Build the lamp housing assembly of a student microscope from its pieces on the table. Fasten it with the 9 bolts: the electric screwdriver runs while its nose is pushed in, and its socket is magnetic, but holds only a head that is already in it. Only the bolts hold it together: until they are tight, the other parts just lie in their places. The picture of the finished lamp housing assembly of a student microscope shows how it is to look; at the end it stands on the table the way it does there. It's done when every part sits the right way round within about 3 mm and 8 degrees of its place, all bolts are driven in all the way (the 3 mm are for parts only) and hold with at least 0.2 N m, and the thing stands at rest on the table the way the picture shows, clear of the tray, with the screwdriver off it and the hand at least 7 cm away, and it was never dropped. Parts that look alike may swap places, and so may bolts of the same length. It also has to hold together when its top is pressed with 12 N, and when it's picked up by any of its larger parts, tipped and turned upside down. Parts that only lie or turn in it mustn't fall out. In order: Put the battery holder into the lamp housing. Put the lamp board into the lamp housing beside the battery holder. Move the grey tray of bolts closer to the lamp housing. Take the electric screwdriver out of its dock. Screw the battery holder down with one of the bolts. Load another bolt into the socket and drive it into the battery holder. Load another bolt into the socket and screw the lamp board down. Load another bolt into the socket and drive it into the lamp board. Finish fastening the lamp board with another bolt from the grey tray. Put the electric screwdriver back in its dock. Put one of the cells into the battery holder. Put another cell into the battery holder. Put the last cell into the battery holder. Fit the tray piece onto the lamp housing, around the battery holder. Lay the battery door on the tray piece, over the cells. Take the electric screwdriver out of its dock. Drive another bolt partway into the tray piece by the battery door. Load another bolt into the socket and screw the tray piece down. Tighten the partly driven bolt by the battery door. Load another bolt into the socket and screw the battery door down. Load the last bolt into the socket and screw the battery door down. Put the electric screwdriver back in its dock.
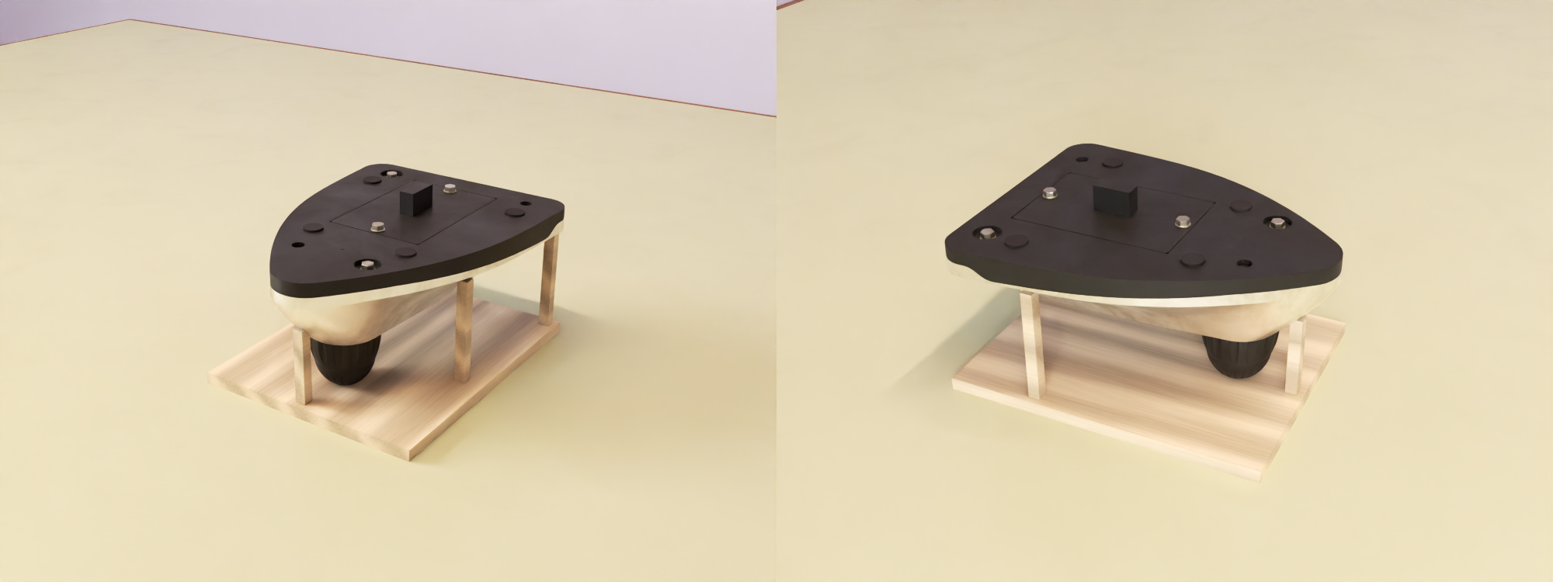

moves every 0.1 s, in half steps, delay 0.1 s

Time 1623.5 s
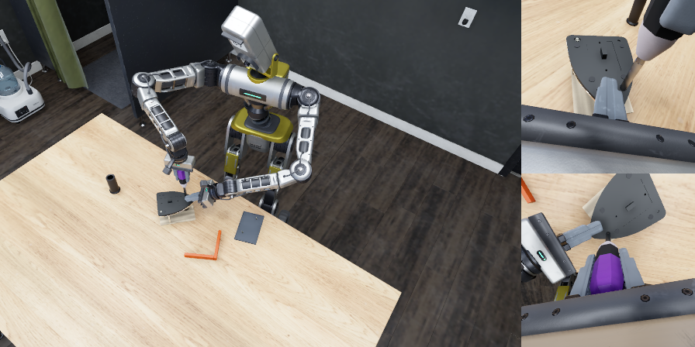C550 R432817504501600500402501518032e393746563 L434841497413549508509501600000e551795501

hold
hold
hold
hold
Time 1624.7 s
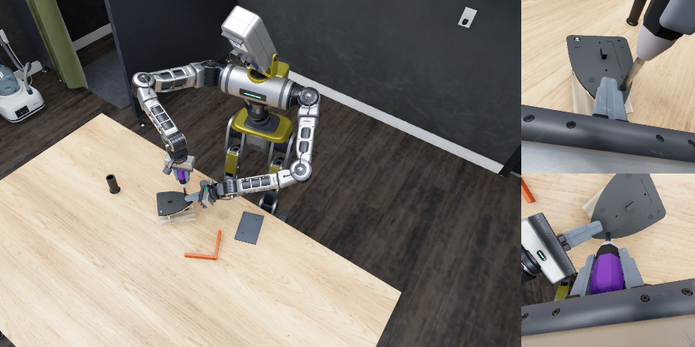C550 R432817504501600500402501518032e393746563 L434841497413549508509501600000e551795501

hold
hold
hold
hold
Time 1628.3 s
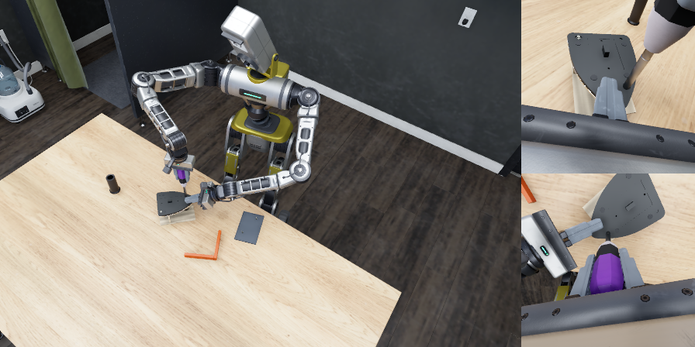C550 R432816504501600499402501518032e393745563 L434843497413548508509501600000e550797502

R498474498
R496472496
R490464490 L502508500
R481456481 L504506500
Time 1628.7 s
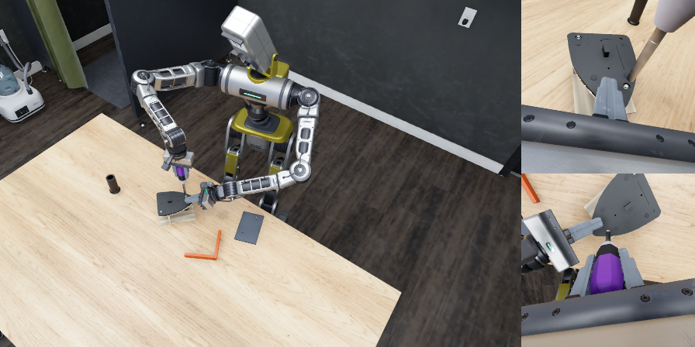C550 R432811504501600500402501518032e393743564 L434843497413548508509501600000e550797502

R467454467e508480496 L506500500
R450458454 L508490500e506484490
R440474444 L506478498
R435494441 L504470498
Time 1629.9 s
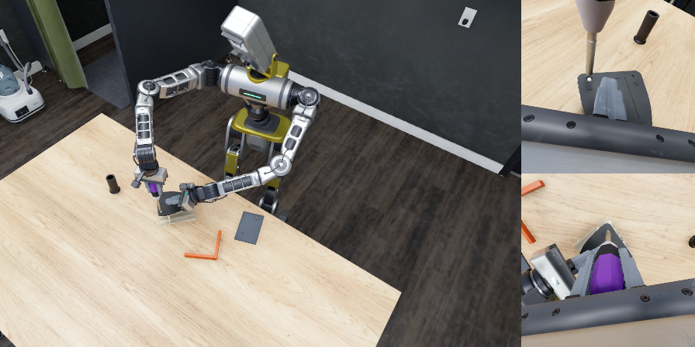C550 R409812482501600499402501518032e399748554 L415837490413549509510500600000e530795507

L486516495
L496516498
R500498500 L500512500
L500508500
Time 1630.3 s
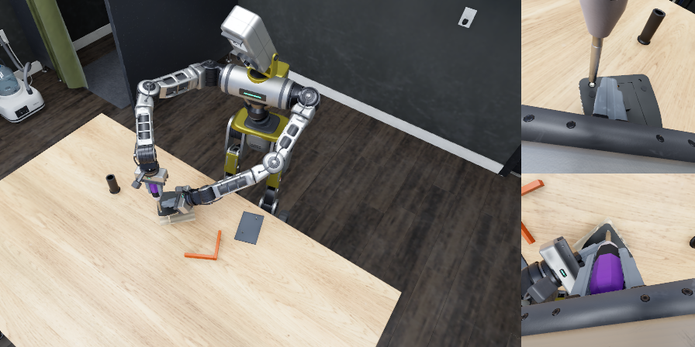C550 R409813483501600499402501518032e399748554 L411841488413549508510500600000e523796512

hold
hold
L500500500
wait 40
R500500500
R500504502
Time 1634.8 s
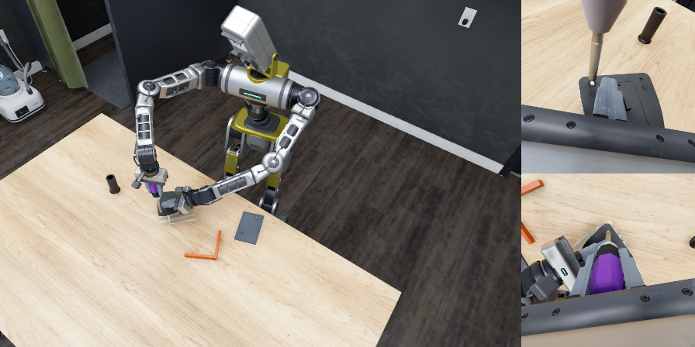C550 R409813483501600499402501518032e399748554 L411842488413549508510500600000e522796512

R500506502
R500504500
R500502500
R500502500
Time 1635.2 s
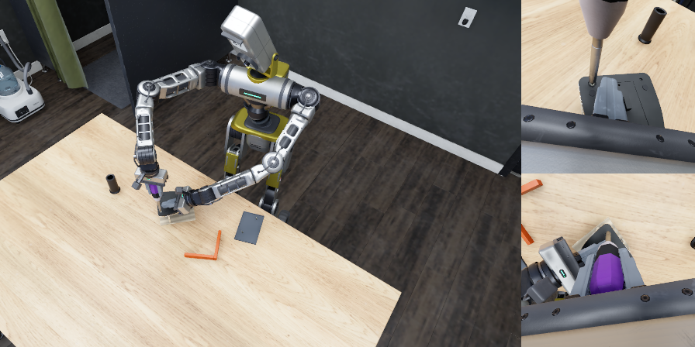C550 R409814483501600499402501518032e399749554 L411842488413549508510500600000e522796512

R500502500
R500502500
R502502500
hold
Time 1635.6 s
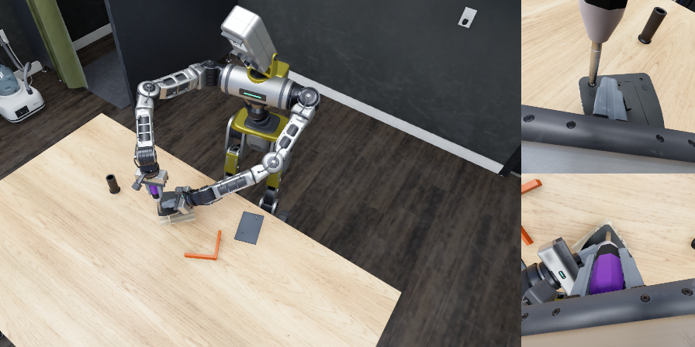C550 R409815483501600499402501518032e399749554 L411842488413549508510500600000e522796512

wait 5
R500498500
R500502500
R500504502
R500506500
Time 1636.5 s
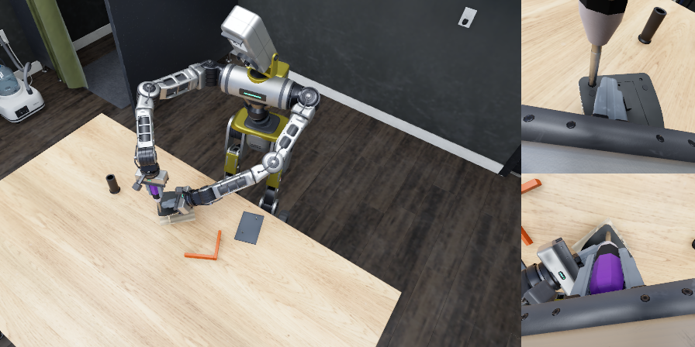C550 R409816483501600499402501518032e399749554 L411842488413549508510500600000e522796512

R500508500
R500512500
R500514500
hold
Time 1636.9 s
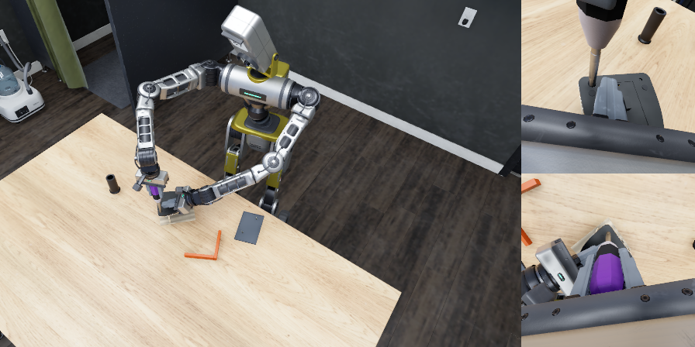C550 R409817483501600499402501518032e399750554 L411841488413549508510501600000e522796512

hold
hold
hold
R500510502
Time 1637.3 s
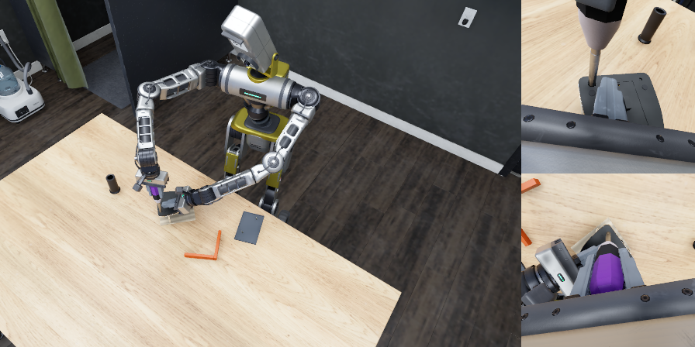C550 R409817483500600499402501518032e399750554 L411842488413549508510500600000e522796512

hold
hold
R500510500
hold
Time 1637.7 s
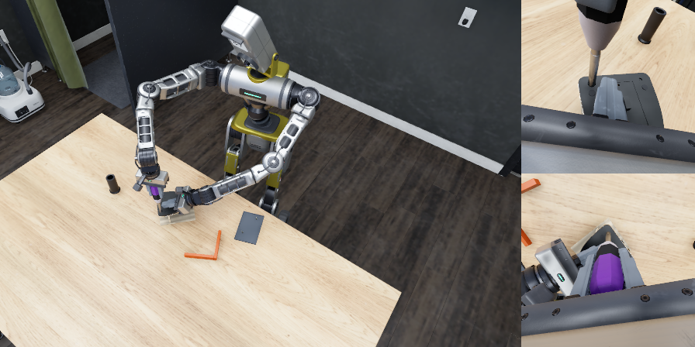C550 R409817483500600499402501518032e399750554 L411841488413549508510500600000e522796512

hold
R500510500
hold
hold
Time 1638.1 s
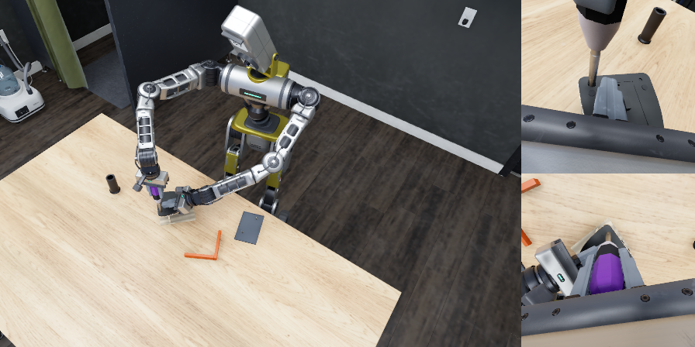C550 R409817483500600499402501518032e399750554 L411841488413549508510500600000e522796512

hold
R500510500
hold
hold
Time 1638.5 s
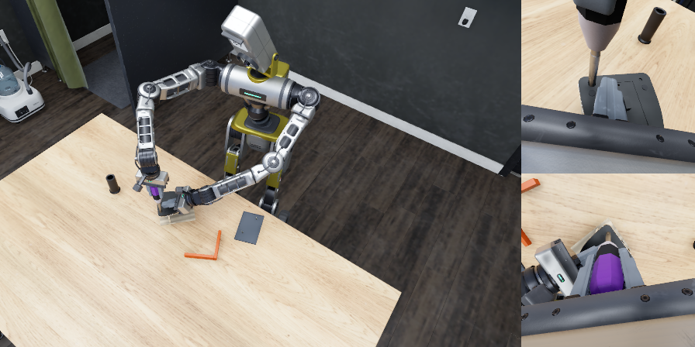C550 R409817483500600499402500518032e399750554 L411841488413549508510500600000e522796512

hold
R500510500
hold
hold
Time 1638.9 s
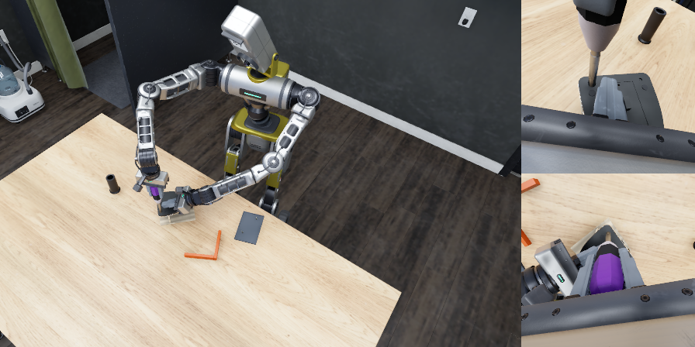C550 R409817483500600499402500518032e399750553 L411841488413549508510500600000e522796512

R498510500
hold
hold
hold
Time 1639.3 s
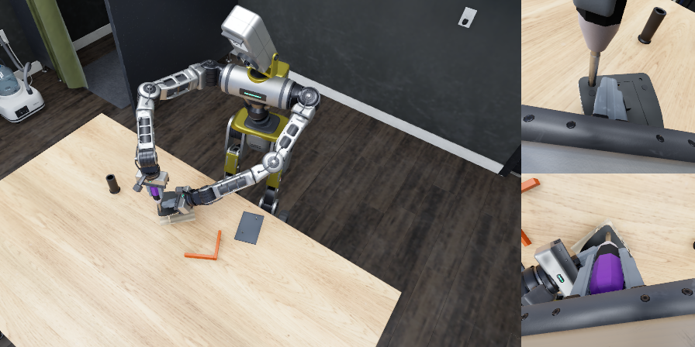C550 R409817483500600499402501518032e399750553 L411841488413549508510501600000e522796512

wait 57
L500504500
R500508502 L500508500
R500506502 L502510500
R500504500 L502510500
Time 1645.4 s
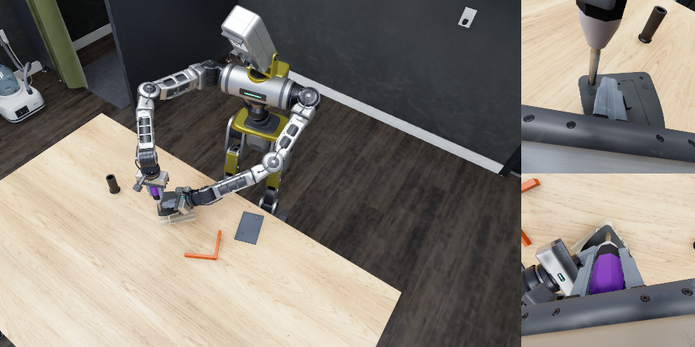C550 R409817483500600499402500518032e399750554 L411842488413549508510501600000e522796513

R500504500 L500510500
R500502500 L498508500
R498500500 L500508500
R498498500
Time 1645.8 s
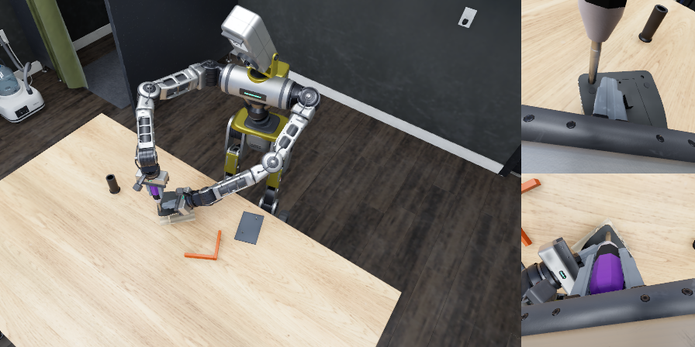C550 R409817483500600499402501518032e399750554 L411843488413549508510501600000e522797513

R500494500 L502508500
R500486500
R500478500
R500472500
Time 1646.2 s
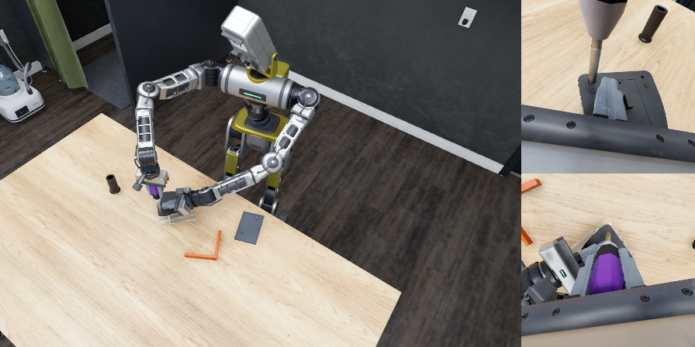C550 R409815483501600499402501518032e399750554 L411843488413548508510500600000e522797513

R500476500
R500480500 L502504500
R500486500 L504500500
R500492500 L508488500
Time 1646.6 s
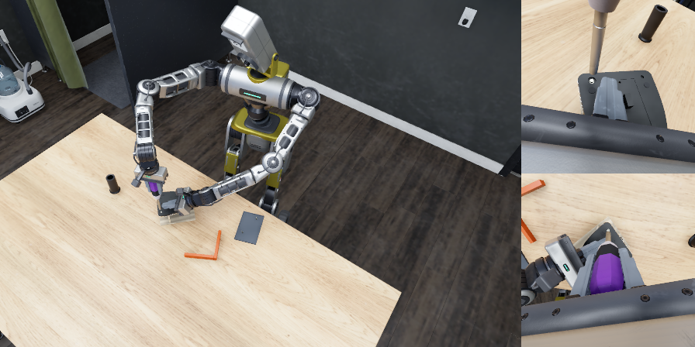C550 R409810483501600499402501518032e399748554 L411843488413549508510500600000e522797513

L510474500
L514468497494504498500
L518468495486510497500e527474467
R500498500e504492498 L526474495472518495500
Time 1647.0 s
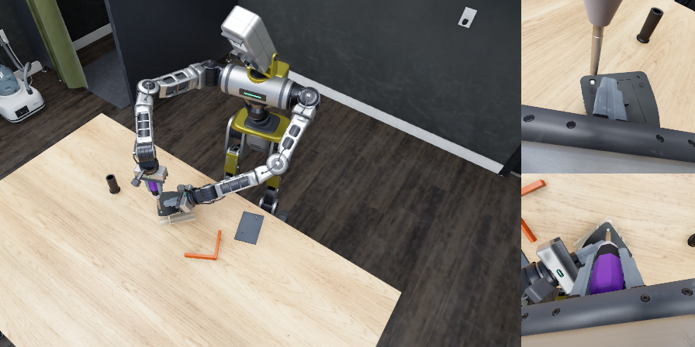C550 R409810483501600499402501518032e399747554 L414838488414550508512504599000e526795509

L534482495456528492500
L542488494446538490500
L544494492437544489500
R500498500 L546500492435548489500
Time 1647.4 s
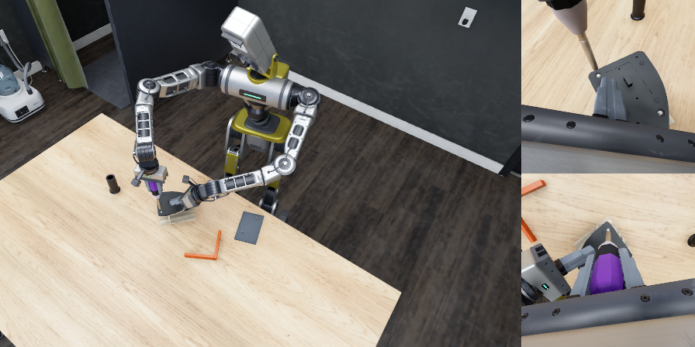C550 R409810483501600499402501518032e399746554 L421834487418557509531531590000e534789502

L546502492437552487500
L548506492439554487500e521470483
L548506492441556486500
R502498500 L550508492443558486500
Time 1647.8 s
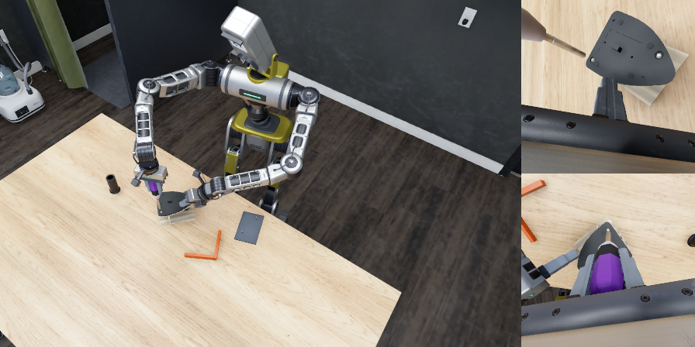C550 R409810483501600499402501518032e399746554 L432835485429570507566563541000e539783497

R504496502 L550510492445560486500
R516484503 L550512490447562486500
R530472505 L550512490449564486500
R552462508 L550514492453566486500e516480491
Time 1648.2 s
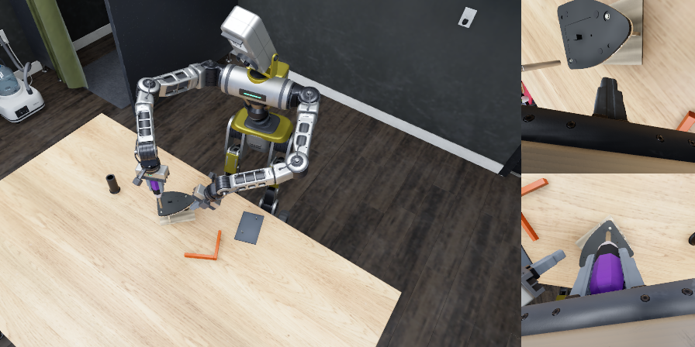C550 R411808483501600499402501518032e399745555 L443838483441580506578559479000e544779495

R573458513 L550514490455568486508
R589464516 L552512492457570486500
R597474518 L552512492459570486500
R599490518 L552512492461572486500
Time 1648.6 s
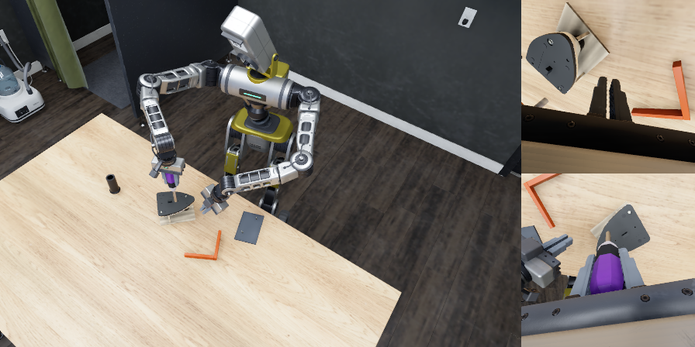C550 R428800486500600499402501518032e401741554 L455840481453588505557535426006e549776493

R599506518e525490479 L554512490463574484500e514480493
R591516516 L554512490467574483500
R577522513 L554512490471574483500
R556524510 L554514490473576483500
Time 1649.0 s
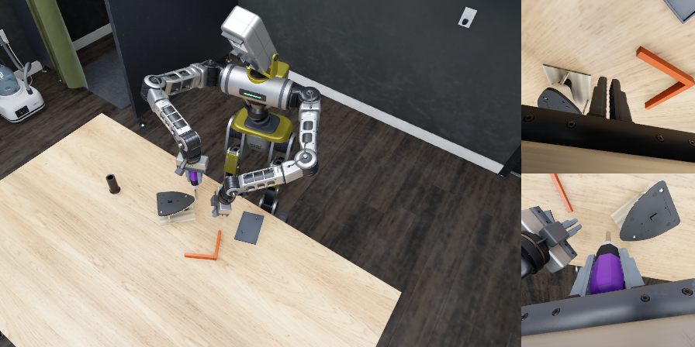C550 R449802490500600499402500518032e407738550 L466843479467594503509507401006e552772492

R534520505 L554514490475578483500e512486498
R516510503 L554518492479578483500
R506502502 L554518492481580483500
L554522490485580483500
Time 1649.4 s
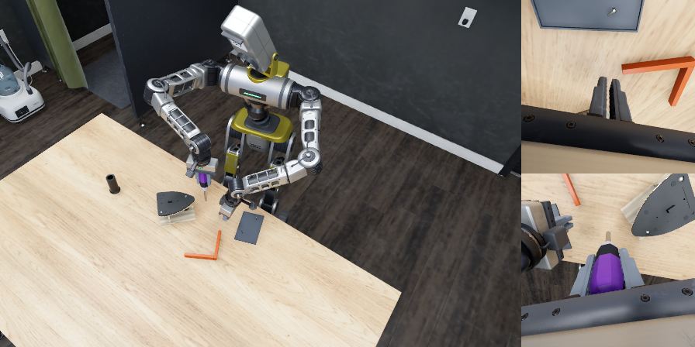C550 R456806492501600499402501518032e410740546 L478847477481598502451492413006e555770492

L554522488487580483500e506494498
L550524490491574482500
L544522492493566484500
L534520495496552488500
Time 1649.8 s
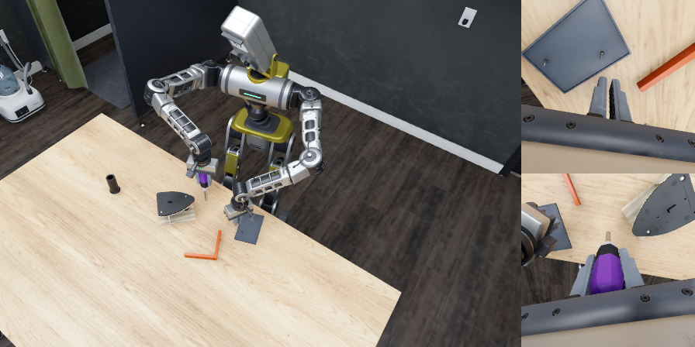C550 R456806491501600499402501518032e410740546 L490852475495600501411496455006e557769491

L524514499498534492500
L512506499500516496500
hold
L500500500500500500500
